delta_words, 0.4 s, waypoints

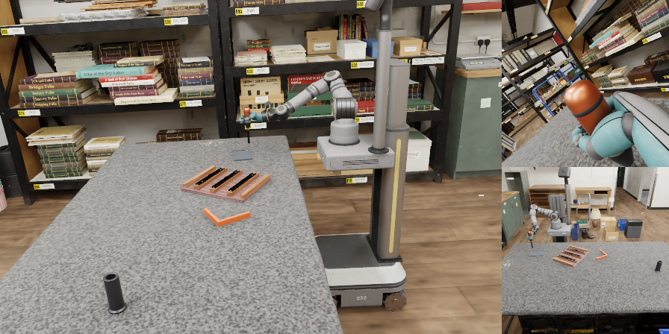R -85 563 2114, -84 19 -51, -52 3 86, 0, tips 13 33 102, 17 38 104, 4 34 101. Base. Camera 743, -2 36 93, 100 6 0

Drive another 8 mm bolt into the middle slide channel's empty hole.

R left 3 down 18 near 14 tipaway 1 cw 16t506518493i498479486m500498499 B500500500
